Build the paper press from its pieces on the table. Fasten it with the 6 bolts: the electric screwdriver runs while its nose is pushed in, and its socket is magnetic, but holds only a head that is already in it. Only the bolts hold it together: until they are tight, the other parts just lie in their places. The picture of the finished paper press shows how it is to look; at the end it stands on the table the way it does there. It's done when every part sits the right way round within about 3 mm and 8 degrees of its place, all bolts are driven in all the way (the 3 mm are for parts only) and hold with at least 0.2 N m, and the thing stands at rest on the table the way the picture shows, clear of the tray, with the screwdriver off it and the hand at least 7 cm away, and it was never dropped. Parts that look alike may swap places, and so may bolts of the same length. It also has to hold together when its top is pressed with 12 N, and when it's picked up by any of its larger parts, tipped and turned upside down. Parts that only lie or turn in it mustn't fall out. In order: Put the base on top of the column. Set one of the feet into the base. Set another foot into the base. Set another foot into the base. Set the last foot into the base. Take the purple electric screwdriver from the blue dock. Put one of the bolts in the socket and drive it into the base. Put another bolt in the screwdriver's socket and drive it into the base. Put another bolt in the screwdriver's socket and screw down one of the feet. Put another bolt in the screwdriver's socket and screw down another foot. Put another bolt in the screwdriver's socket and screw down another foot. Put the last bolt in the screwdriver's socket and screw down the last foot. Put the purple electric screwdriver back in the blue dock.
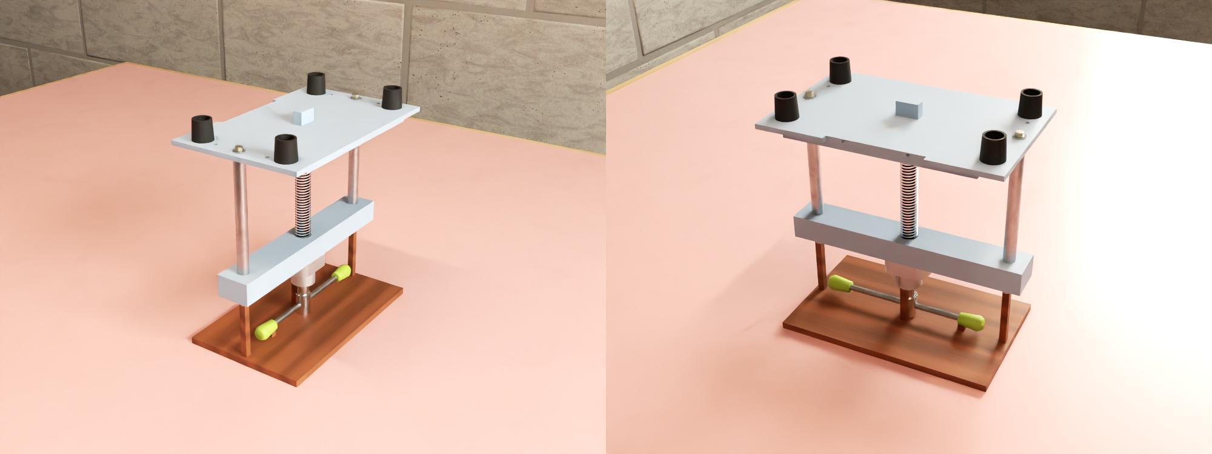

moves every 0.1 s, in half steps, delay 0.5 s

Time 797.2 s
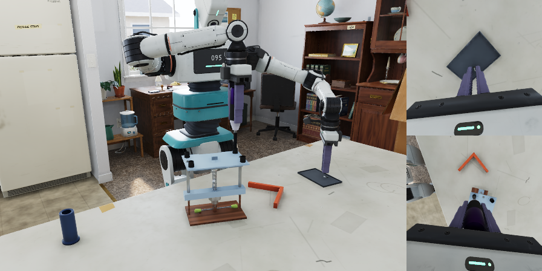C517 R523569490500600500529500404037e450514495 L618635538500600501521499598011e625554612

hold
hold
hold
hold
hold
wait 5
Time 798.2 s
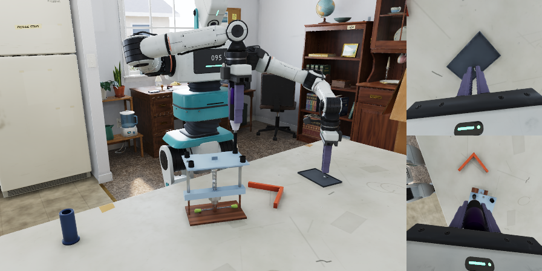C517 R523569490500600500529500404037e450514495 L618635538500600501521499598011e625554612

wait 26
L500506500
L500518500499504502500
L500528500499506502500
L500526500
L500520500
L500514500
L498510499
L498506499
L500504500
hold
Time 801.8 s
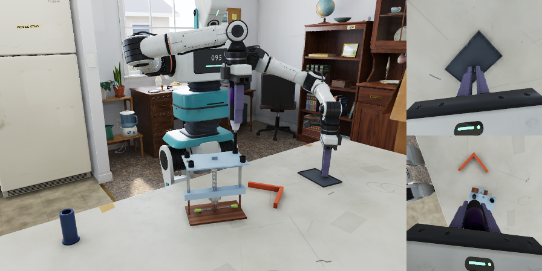C517 R523569490500600500529500404037e450514495 L618640539500600500524500597011e625556612

L500504500500500500489
hold
hold
hold
hold
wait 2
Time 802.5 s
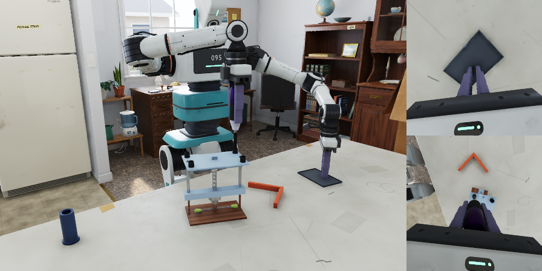C517 R523569490500600500529500404037e450514495 L618642539500600500523500597011e624556612

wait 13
L497502497
L493498495
L491496495
L492496493
L494500494
L497504497
hold
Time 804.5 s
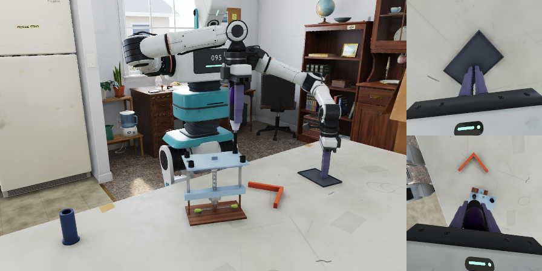C517 R523569490500600500529500404037e450514495 L618642538500600500523500597006e624557612

L500504500500500500514
L501502498500500500504
hold
hold
hold
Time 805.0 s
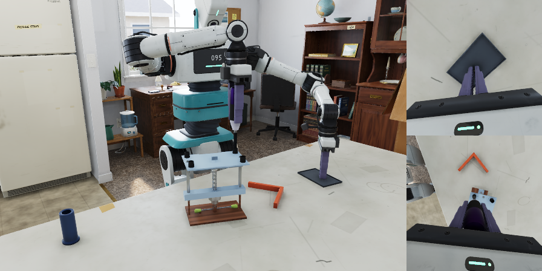C517 R523569490500600500529500404037e450514495 L616642537500600500524500597006e624557611

hold
hold
L505502498
L514500496
L517500495
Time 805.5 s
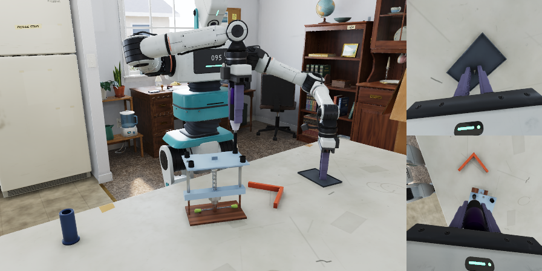C517 R523569490500600500529500404037e450514495 L616642537500600500523500597010e624557610

L514500496
L508502496
L505502498
L504502499
L503502499
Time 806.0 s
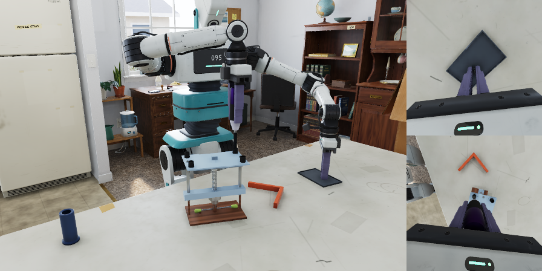C517 R523569490500600500529500404037e450514495 L618642537500600500523500597010e624557610

hold
hold
L501502498500500500490
hold
hold
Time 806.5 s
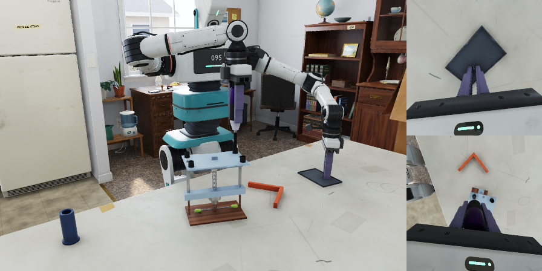C517 R523569490500600500529500404037e450514495 L620642536500600500523500597010e624557610

hold
hold
hold
hold
hold
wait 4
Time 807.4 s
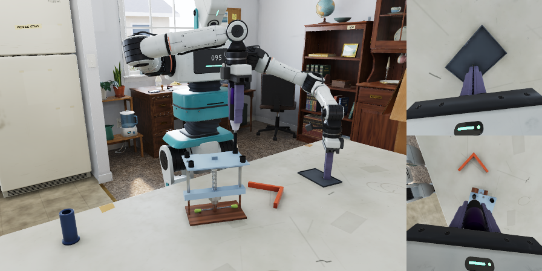C517 R523569490500600500529500404037e450514495 L620642536500600500523500597002e624557610

hold
hold
hold
hold
hold
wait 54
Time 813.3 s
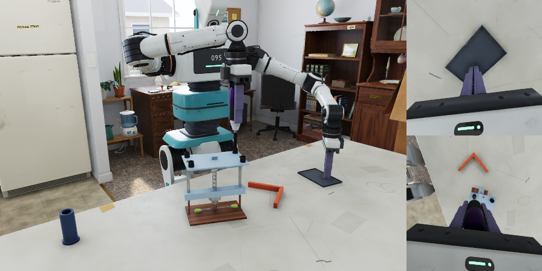C517 R523569490500600500529500404037e450514495 L620642536500600500523500597002e624557610

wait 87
R500500500 L498488499
R500482500 L498464499
R500466500 L479444495500496513500
R499456502 L444440491497492533500
R512458519 L415444487496488547500
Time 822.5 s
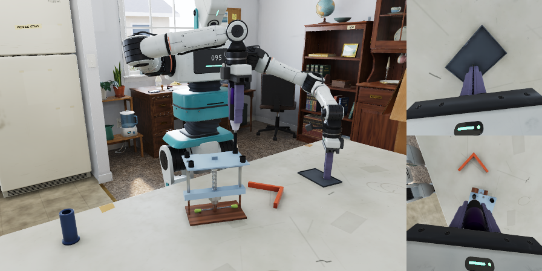C517 R523569490500600500529500404037e450514495 L620642536500600500523500597002e624557610

R532466541 L403448487495486556500
R550476562500500500500 L397450485497484563500
R560488576 L395448484498484565500
R564496582 L393444483499486563500e493520502
R565498585e565484519 L393442483501486562500
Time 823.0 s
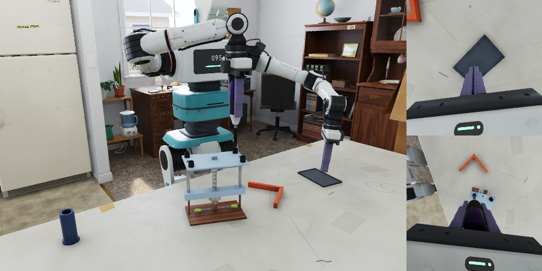C517 R523562491501600500529500404037e451510496 L611630535484599498519505598002e625554611

R562498583 L395440484503488563500
R559498578 L399440485503490565500
R546506561503500499500 L405442487503492563500
R529512538 L413444488505492557500
R513516517 L429454490505494546500
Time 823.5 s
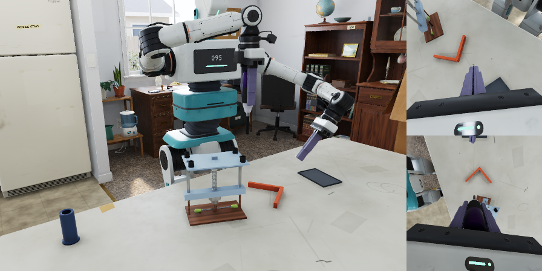C517 R538558509500600500529500404037e468506500 L583615530434575490499512599002e623559612

R504514506 L450468493503496533500
R501508503 L470480496501498522500
L484488498500500513500
L492494499500500506500
hold
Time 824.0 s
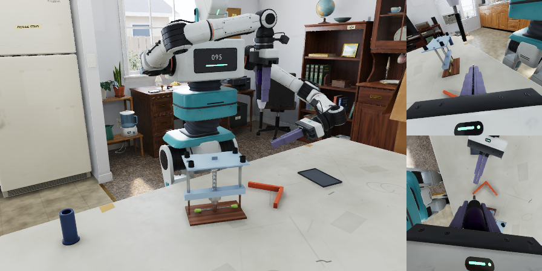C517 R550560525500600501529501404037e479506504 L557599526405529486486503599002e617570611

hold
hold
hold
hold
hold
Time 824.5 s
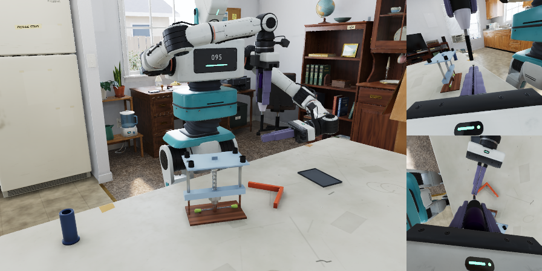C517 R550562526501600501529501404037e479506504 L551595525402514484484500599002e614573611

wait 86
R501502503
R505506504
R505506504
R503504503 L500498500
R501502503
R502502501
hold
R500500500
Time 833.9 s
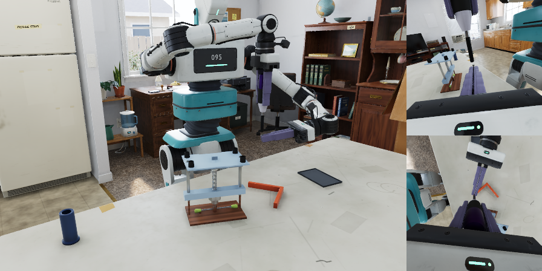C517 R551563526501600501529501404037e480507504 L551595525402514484484500599002e614573611

R499500502
hold
R500500500
hold
R498500499
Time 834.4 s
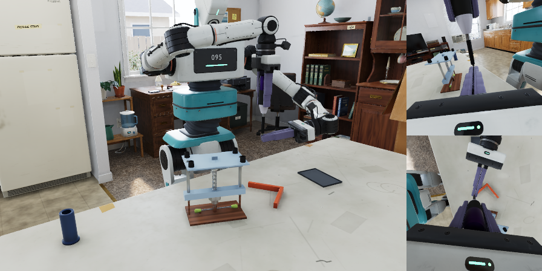C517 R552565527501600501529501404037e480507504 L551595525402514484484500599002e614573611

hold
R500500500
hold
hold
L500498500500500500500
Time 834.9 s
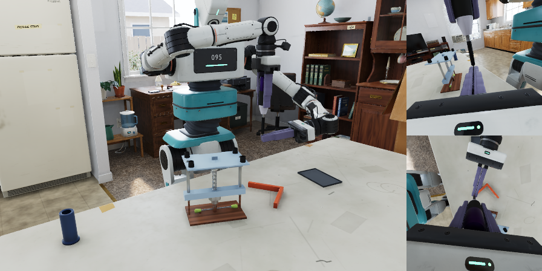C517 R552565527501600501529501404037e480508504 L551595525402514484484500599002e615573611

hold
hold
hold
hold
hold
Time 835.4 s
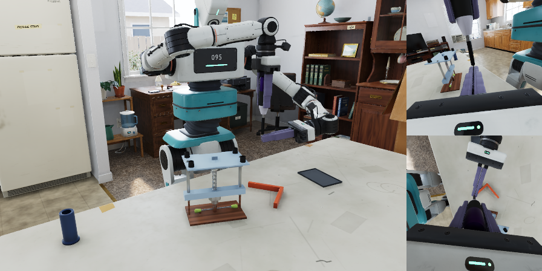C517 R552565527501600501529501404037e480508504 L551595525402515484484500599002e615573611

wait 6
R500500500500496500500
R500500500500476500500
R500500500500456500500
R500500500500448500500
R500500500500446500500
R500500500500446500500
R500500500500446500500
R500500500500448500500
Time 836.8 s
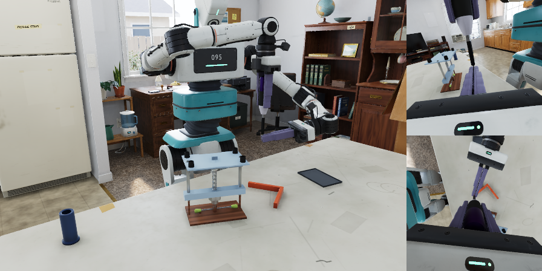C517 R552565527500600501540501408037e481509504 L551595525402515484484500599002e615573611

R500498500500448500500
R500498500500446500500
R500498500500446500500
R500498500500446500500
R500498500500452500500
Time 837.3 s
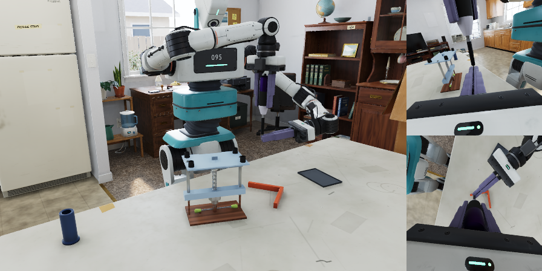C517 R551566526500600502580501440037e481511504 L551594525402515484484500599002e615573611

R500498500500472500500
hold
hold
hold
hold
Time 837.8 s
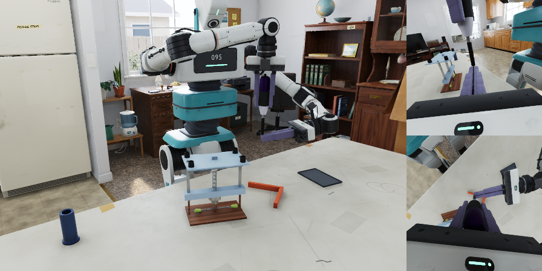C517 R551566525499600502599501486037e482512504 L551594525402515484484500599001e615573611

R500498500498500499500
hold
hold
hold
hold
hold
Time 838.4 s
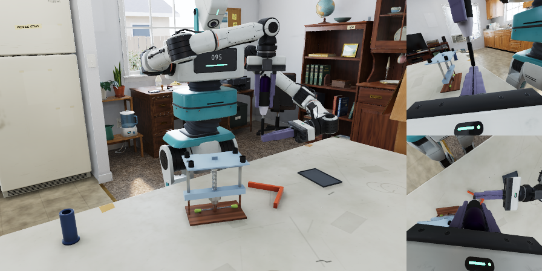C517 R551566525499600502600501494037e482512504 L551595525402515484484500599001e615573611

hold
hold
hold
hold
hold
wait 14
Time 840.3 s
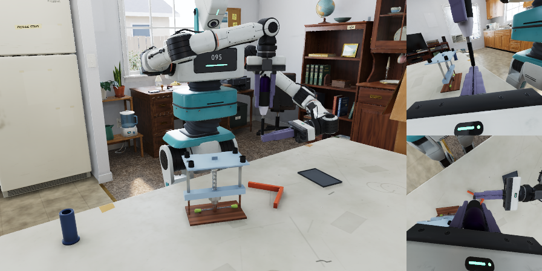C517 R551566525499600501600501494037e482512504 L551595525402515484484500599001e615573611

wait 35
L499502502500500500515
L499502502500500500510
hold
R500496500
hold
hold
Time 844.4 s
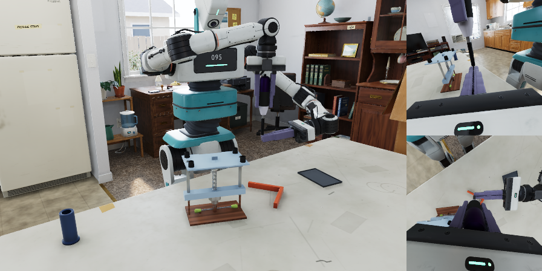C517 R551566525499600501600501494037e482512504 L551595525402515484484500599002e615573611

R497490497500502500500 L510498501
R494472487500508500500e491478501 L531494503
R487464466500518500500e477460500 L549490507501500490500
R474472436500534500500 L555486511503500473500
R461484412500546500500 L550480514505502457500
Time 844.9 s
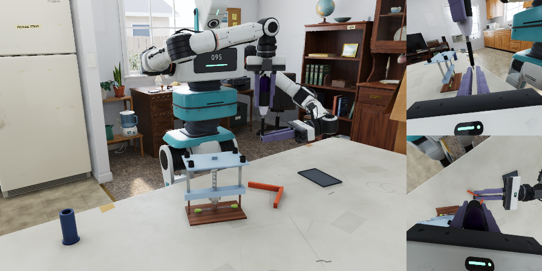C517 R551566525500600501600501494037e482512504 L551595525402515484484500599012e615573611

R456490404500552500500 L538478513507502445500
R456490402498552499500 L531478513507502439500
R458488404497550501500e458490492 L531478515507502439500
R458486404497550501500 L533476514507502439500
R460486405498552499500 L536474513507504439500
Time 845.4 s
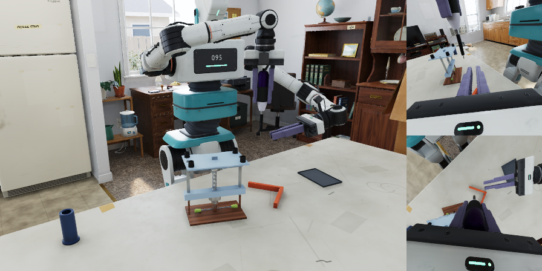C517 R545560510500600501594501465037e474507502 L564591528408538486485501599012e621565613

R459488407498550499500 L538472513509504438500
R459490411498548499500 L535472515509502438500
R466498428498540499500 L535470515508504441500
R478510454498524499500 L535470515509504446500
R491518478497512501500 L530474511508502454500e489448458
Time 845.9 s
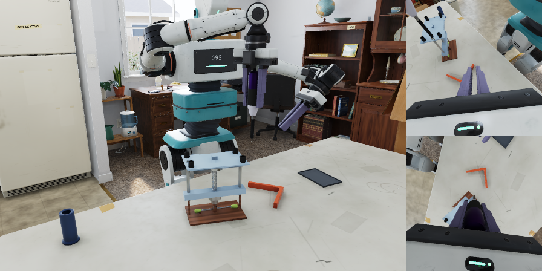C517 R534557487500600501570501428037e463506499 L572586531440579490488503599012e627547611

R496514492 L521480505506502466500e491450471
R500506500e498504499 L515486505504502478500e495458483
L507494505502502488500
L503498503502500494500e499486497
L500496500501500498500
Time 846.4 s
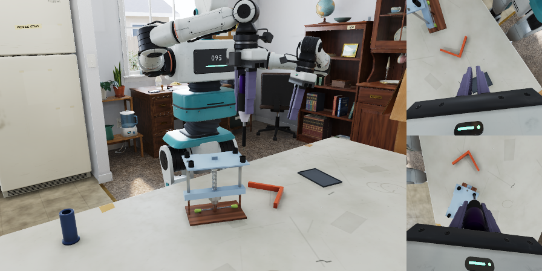C517 R527559470500600500545500411037e460507498 L582578535488599498491501600012e626533599

R499498502
hold
hold
hold
hold
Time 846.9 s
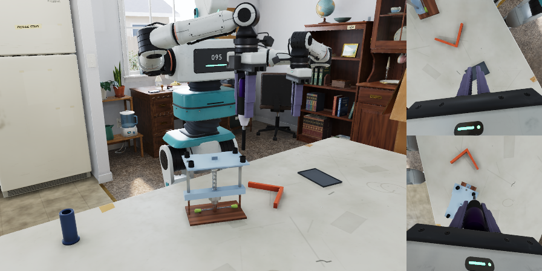C517 R527560470500600500545500411037e460507498 L584576536500600500492500600012e625526597

hold
hold
hold
hold
hold
hold
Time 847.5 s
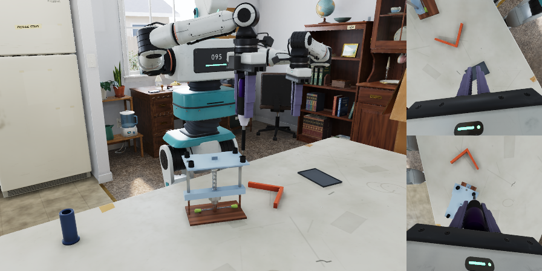C517 R527560470500600500545500411037e460507498 L584576536500600500492500600012e625526597

hold
hold
hold
hold
hold
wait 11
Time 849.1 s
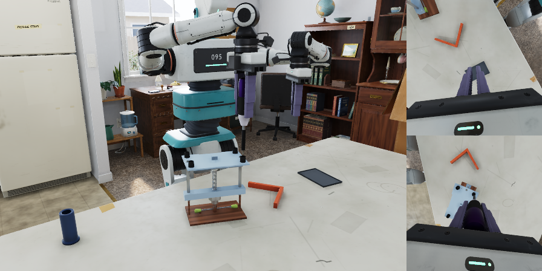C517 R527560470500600500545500411037e460507498 L584576536500600500492500600012e625526597

hold
hold
hold
hold
hold
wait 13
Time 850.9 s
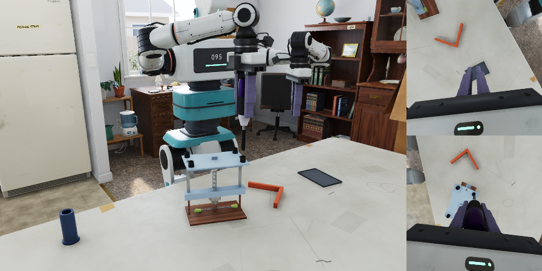C517 R527560470500600500545500411037e460507498 L584576536500600500492500600012e625526597

hold
hold
hold
hold
hold
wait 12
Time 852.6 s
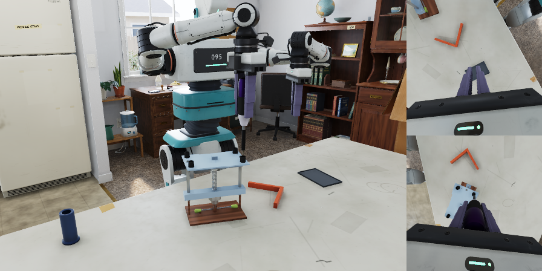C517 R527560470500600500545500411037e460507498 L584576536500600500492500600012e625526597

hold
hold
hold
hold
hold
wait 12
